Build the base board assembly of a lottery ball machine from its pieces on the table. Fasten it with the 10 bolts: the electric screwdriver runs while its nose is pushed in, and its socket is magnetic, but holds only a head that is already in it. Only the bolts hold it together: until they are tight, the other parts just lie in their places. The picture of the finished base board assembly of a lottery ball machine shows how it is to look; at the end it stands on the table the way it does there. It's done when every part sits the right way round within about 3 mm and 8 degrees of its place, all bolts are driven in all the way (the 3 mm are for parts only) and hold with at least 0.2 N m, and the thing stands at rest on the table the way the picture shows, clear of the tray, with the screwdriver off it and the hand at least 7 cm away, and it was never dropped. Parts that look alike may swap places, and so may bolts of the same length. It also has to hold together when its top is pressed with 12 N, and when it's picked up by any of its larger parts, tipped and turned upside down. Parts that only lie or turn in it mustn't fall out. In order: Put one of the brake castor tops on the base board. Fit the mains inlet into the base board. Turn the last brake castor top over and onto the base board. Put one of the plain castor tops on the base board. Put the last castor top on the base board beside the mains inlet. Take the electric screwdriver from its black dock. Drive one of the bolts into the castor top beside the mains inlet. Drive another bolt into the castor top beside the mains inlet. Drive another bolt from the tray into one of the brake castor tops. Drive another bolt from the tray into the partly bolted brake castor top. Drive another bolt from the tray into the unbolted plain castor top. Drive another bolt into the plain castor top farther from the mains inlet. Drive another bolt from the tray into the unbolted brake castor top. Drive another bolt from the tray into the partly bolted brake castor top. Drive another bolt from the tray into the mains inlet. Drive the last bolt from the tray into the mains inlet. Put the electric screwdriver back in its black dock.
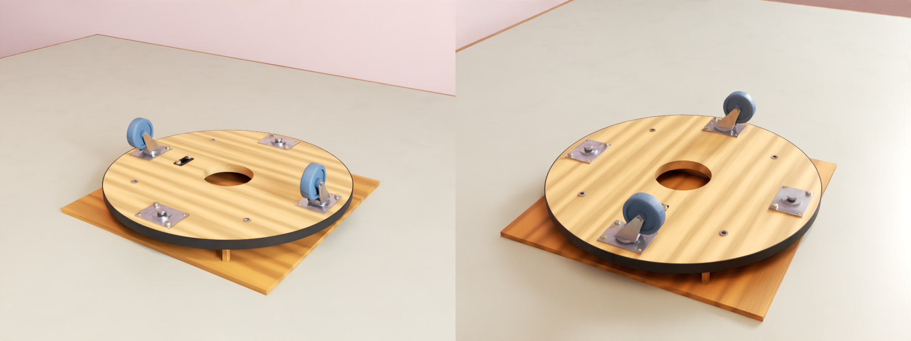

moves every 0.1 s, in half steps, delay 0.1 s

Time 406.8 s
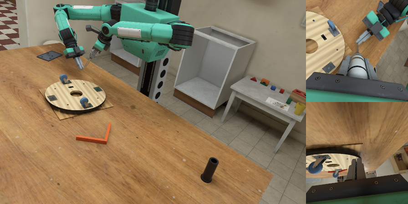C530 R424665587554571454565499576002e362618699 L441633574460585534516470594035e544567514

hold
hold
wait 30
L500500502
L493506505502500502500
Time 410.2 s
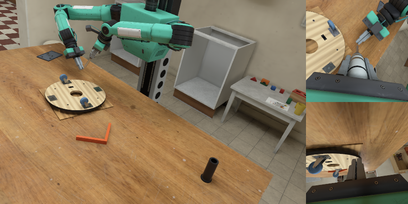C530 R424665587554570454565500576002e362618700 L441633574460585534516470594035e544567514

L488512508503500503500
L486514509
L488512508502500502500
L493510505
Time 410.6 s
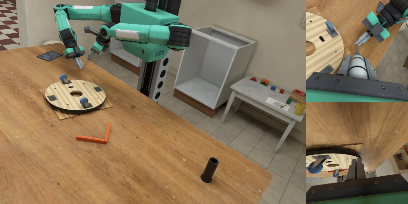C530 R424665587554570454565500576002e362618700 L438636576459584536516468593035e540569514

L499506504
L501500504
hold
L500498500
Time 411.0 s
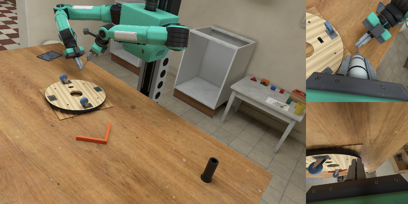C530 R424665587554570454565499576002e362618700 L437638576459584535516469594035e540570514

L500500498
L504500501
L505498503
L501496504
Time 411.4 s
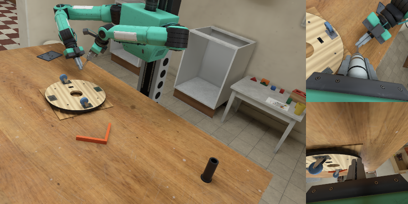C530 R423665587554570454565499576002e362618700 L437638576459584536517468593035e540570514

L498496502
L500498500
L502500498497512505500
L502502500482538517500
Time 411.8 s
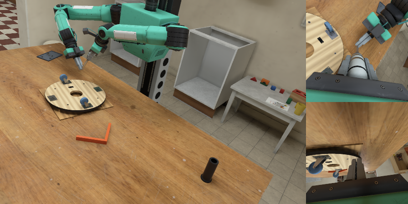C530 R423665587554570454565500576002e362618700 L437638576459584536517468593035e540570514

R504496501 L500502502472558525500
L500500502467566528500e497524495
L500500500467568530500
L500500500467568530500
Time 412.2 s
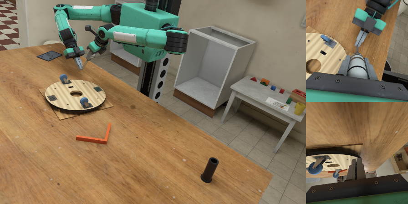C530 R424665587554571454565499576002e362618700 L437638576460584536554490584035e540574513

L500500500467568530500
L500498500467568530500e495520495
L500498502475552521500
L502498502493512505500
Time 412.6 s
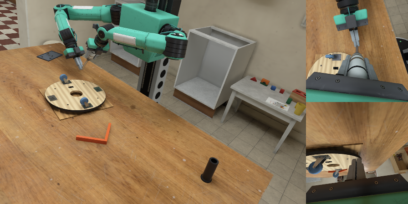C530 R424665587554570454565500576001e362618700 L436638576459584537587523544035e540580512

L502500502507486495500
L502498500507486495500
hold
hold
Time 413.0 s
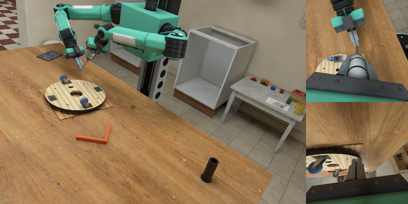C530 R424665587554570454565499576002e362618700 L436638576460584537587523543035e540580511

hold
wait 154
R502498500500500500515
R502498500500500500512
hold
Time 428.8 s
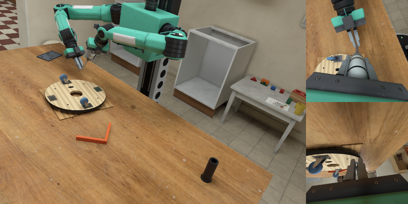C530 R424665587554570454565499576016e362618700 L436638576460584536587523543035e540579511

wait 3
R502498502 L504494501
R494490509 L506480499
R484482517500498502500 L506464493
R469484530498494510500 L502448480499496496500
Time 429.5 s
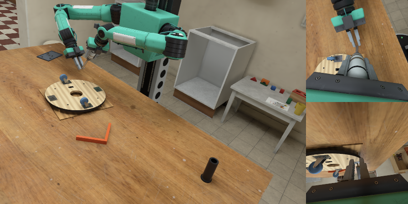C530 R423664588554570454565499576014e362617701 L437637576459584536587523543035e540579512

R454492543497488516500 L494438462496492489500
R439496556497480522500 L476442440494488482500e478460516
R429502567498472530500 L459452424492486478500
R421504571497468534500 L447466413490482478500
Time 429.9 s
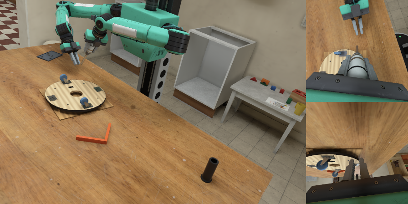C530 R413662597550575457558508581014e363614711 L434625567464588532586518547035e540572513

R419504571496462536503 L442478410489478475500
R418504568498458538500e512476541 L441490412485478474500e418474531
R416506568501454541495 L439496411485478476500
R417506572504452540500 L440502409485476476500
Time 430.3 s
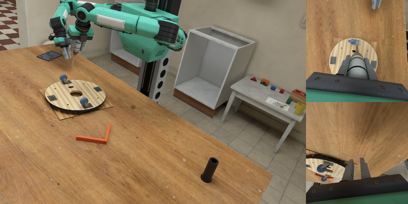C530 R393663614537588469524523594017e367608725 L420621546480596519580505560035e521566521

R419504575504450538500 L442514410484478478500
R421506575507450536500 L446532417484480480500
R423508573509450533500 L454550429485482484500
R421510573512452529500 L468564450488486489500
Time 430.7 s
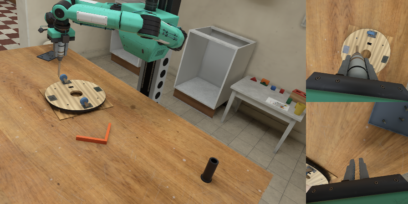C530 R377665629522596481487523596011e370606732 L408624529493599508571499571035e506568527

R421510571513456527500 L484566472491490492500
R425516566511460523500 L494552489e473524513
R430522561510466519503 L502532498
R445530548509474514500 L503512503498500502500
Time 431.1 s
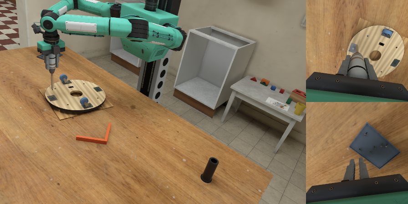C530 R359668644507600494452509587011e373604739 L403638522500600502565499576035e496574531

R462532535508482510497
R482530519
R495524505
R502512500
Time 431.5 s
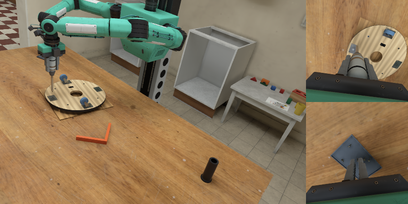C530 R350676652501600499440501580009e374605741 L403640522499600501565500576035e496575531

R504502501
hold
hold
hold
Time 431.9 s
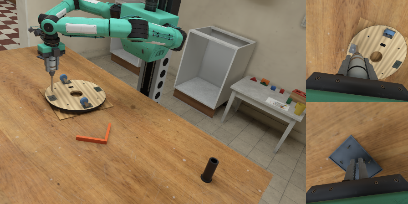C530 R350677652501600499440501580009e374605741 L403640522499600501565500576035e496575531

hold
hold
hold
hold
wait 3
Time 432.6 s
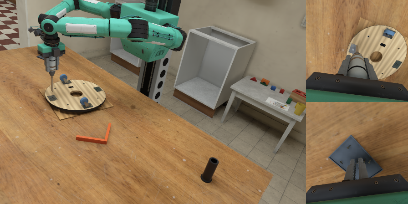C530 R350677652501600499440501580009e374605741 L403640522499600501565500576035e496575531

hold
hold
hold
hold
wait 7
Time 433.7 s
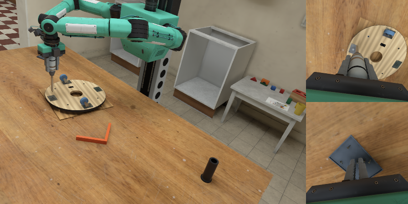C530 R350677652501600499440501580009e374605741 L403640522499600501565500576035e496575531

hold
hold
hold
hold
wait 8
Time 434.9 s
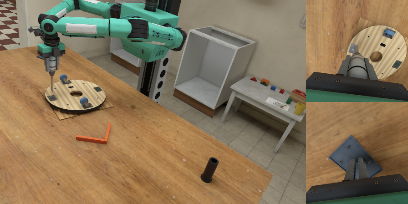C530 R350677652501600499440501580009e374605741 L403640522499600501565500576035e496575531

hold
R502500500500498500500 L504500499
R504508501500496500500 L509508498500500498500
R508516500500496500503 L511516496
R508520500500496500503 L509516498
R504518501500496500496 L507512497
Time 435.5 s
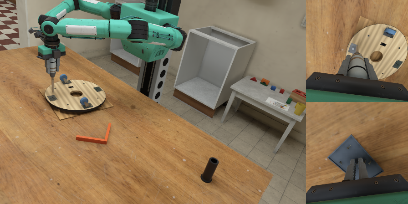C530 R351680652501600499438501578012e374606741 L404643521500600501565499576035e497576531

R502514502 L502504498
R502508502e495496493 L502498498
L506496501
R502500500 L508496502
